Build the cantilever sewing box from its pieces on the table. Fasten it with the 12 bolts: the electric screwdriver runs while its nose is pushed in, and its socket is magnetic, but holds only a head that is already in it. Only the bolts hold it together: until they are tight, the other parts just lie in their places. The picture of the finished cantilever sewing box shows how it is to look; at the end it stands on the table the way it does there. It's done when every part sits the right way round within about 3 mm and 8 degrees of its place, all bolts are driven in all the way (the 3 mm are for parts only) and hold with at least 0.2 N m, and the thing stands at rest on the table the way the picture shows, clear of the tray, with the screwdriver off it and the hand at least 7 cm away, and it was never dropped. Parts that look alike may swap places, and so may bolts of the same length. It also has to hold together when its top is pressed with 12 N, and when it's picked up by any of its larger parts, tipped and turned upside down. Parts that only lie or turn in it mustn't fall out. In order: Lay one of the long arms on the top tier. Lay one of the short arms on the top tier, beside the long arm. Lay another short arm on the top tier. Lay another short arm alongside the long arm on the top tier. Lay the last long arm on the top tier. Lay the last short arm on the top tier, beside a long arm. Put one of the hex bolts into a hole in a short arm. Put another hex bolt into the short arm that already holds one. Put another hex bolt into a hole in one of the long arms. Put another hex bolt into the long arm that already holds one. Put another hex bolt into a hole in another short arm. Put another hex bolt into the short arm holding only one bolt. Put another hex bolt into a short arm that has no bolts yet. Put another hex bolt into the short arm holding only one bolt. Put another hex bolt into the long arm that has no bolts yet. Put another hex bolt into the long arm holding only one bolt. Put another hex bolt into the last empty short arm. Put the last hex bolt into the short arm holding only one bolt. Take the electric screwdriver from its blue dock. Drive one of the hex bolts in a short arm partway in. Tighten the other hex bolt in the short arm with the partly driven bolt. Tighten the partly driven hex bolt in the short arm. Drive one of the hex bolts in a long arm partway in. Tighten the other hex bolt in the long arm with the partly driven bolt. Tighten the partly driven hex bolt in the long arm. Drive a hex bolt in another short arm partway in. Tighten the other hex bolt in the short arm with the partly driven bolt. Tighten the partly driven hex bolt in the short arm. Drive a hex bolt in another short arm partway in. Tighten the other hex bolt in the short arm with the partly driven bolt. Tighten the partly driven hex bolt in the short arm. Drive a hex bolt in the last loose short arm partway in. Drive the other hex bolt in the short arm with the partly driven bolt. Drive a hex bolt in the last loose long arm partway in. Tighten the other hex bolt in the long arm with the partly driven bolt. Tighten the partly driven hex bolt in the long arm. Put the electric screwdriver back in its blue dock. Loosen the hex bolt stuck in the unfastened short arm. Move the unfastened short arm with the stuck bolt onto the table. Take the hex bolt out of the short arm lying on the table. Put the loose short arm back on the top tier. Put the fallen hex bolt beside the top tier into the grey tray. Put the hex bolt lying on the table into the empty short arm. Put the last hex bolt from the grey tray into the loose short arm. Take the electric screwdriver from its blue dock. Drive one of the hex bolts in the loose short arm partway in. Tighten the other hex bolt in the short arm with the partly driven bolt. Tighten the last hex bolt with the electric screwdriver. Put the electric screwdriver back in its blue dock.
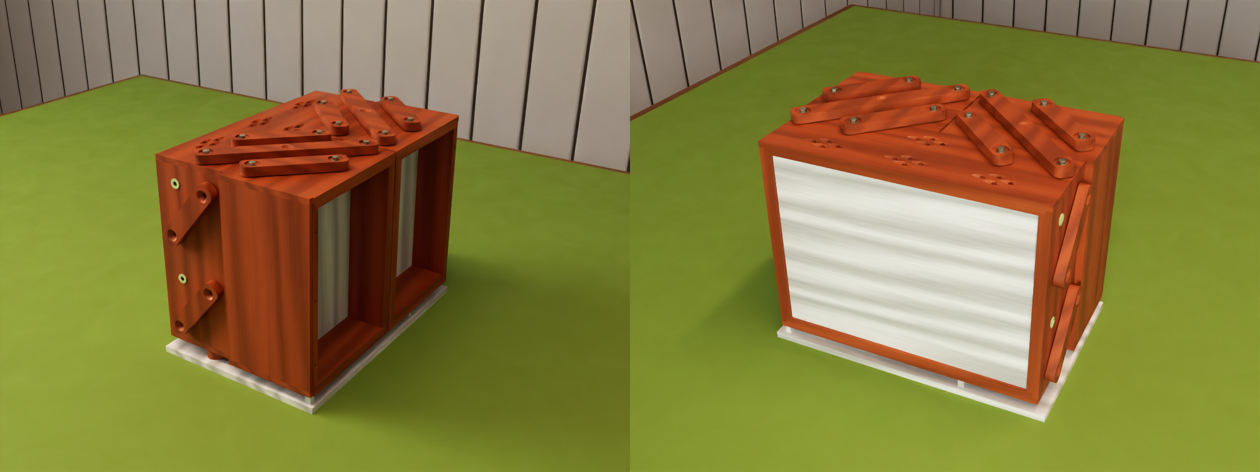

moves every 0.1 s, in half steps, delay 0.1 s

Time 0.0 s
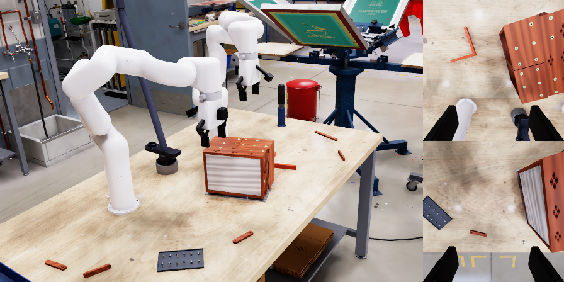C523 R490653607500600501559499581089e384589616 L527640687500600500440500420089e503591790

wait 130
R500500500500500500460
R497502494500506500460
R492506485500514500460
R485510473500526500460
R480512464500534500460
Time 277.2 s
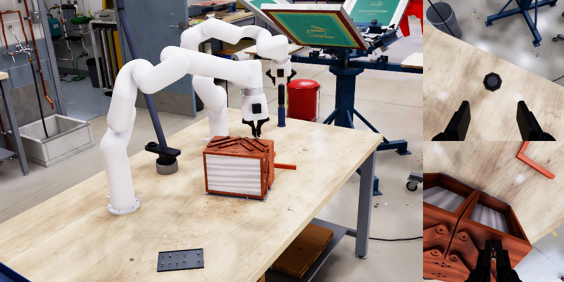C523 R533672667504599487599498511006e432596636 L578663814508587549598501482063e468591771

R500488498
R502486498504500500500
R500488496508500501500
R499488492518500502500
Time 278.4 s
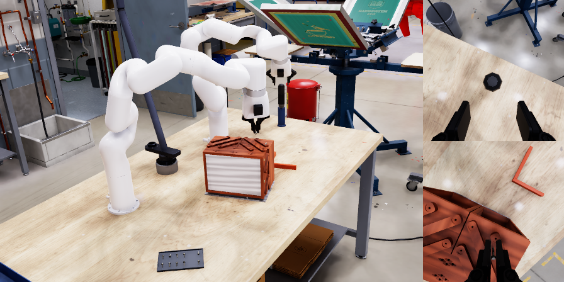C523 R532666664499598519599499511006e428594630 L578663814508587549598501482063e468591771

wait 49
R500504502
R500508504
R500512504
R502512504
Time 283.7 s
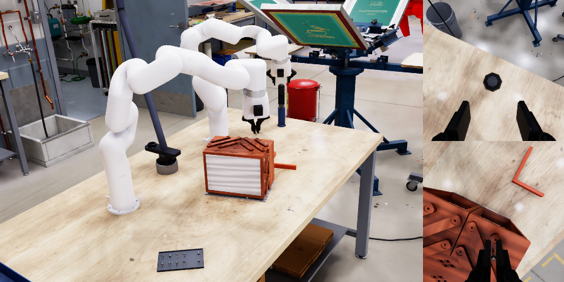C523 R532667664499598519599499511006e428594630 L578663814508587549598501482063e468591771

R502510504
R502510504
R504510504
R502512502
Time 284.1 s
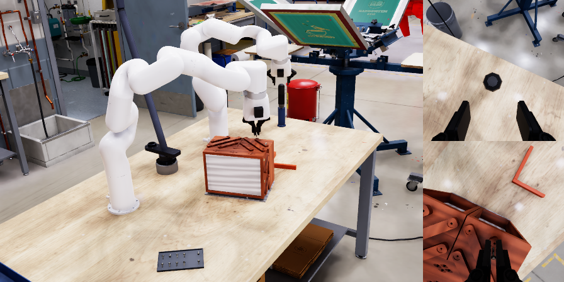C523 R532669665499598519599499511006e429594630 L578663814508587549598501482063e468591771

R502512502
R502508500
R500508500
R500504498
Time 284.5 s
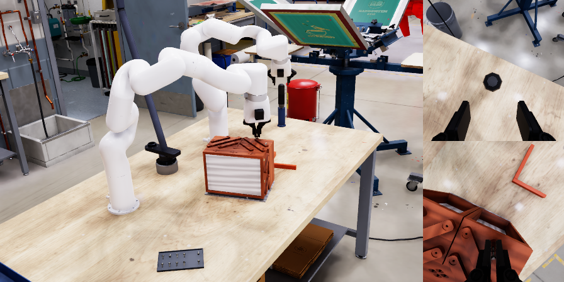C523 R533671665499598519599499511006e430595630 L578663814508587549598501482063e468591771

R500502498498500500500
R500502500486500497500
R500504504473500495500
R499504506465500493500
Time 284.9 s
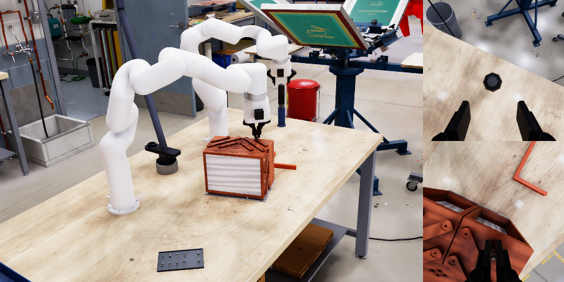C523 R533672665500599513599499511006e430595631 L578663814508587549598501482063e468591771

R500502504463500493500
R500504504465500493500
R500504504467500493500
R500504502478500496500
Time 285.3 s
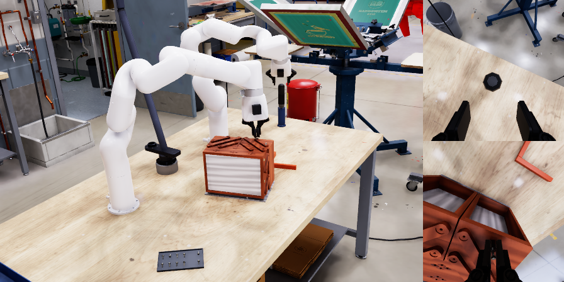C523 R533672667505599488599497512006e431595635 L578663814508587549598501482063e468591771

hold
R500502500
R500502502
R500502504
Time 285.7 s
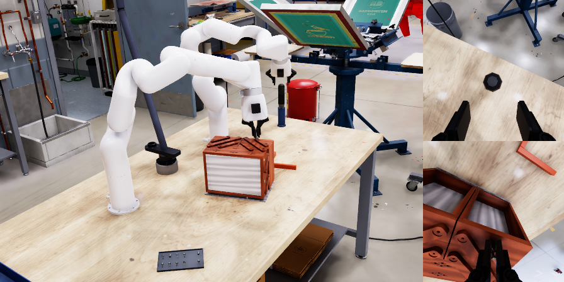C523 R533673667506598482599496512006e431596637 L578663814508587549598501482063e468591771

hold
R500500504
hold
hold
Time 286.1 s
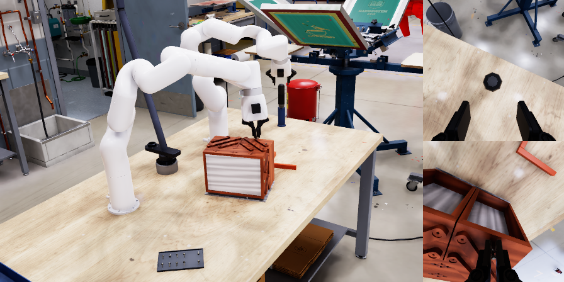C523 R533673667506598482599496512006e432596637 L578663814508587549598501482063e468591771

hold
hold
hold
Re503500492
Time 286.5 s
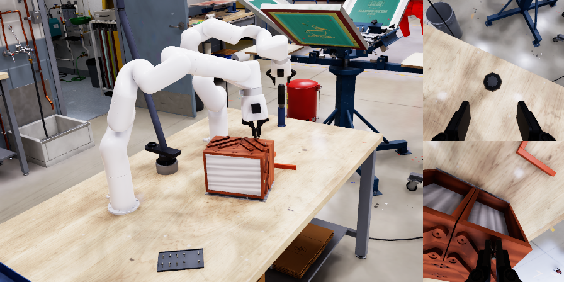C523 R533673667506598482599496512006e432596637 L578663814508587549598501482063e468591771

hold
hold
hold
hold
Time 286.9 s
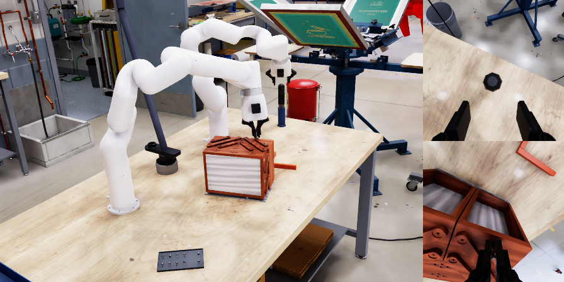C523 R533673667506598482599496512006e432596636 L578663814508587549598501482063e468591771

hold
hold
hold
hold
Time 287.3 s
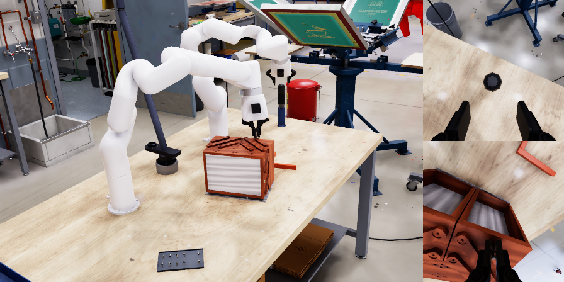C523 R533673667506598482599496512006e432596636 L578663814508587549598501482063e468591771

hold
hold
hold
hold
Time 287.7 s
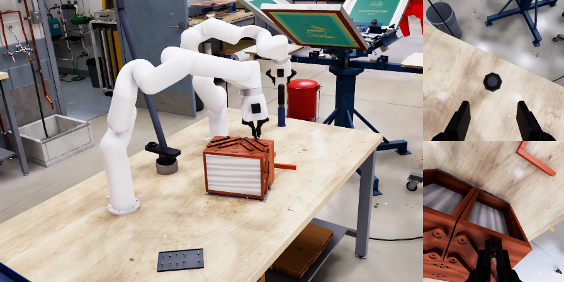C523 R533673667506598482599496512006e432596636 L578663814508587549598501482063e468591771

hold
hold
hold
hold
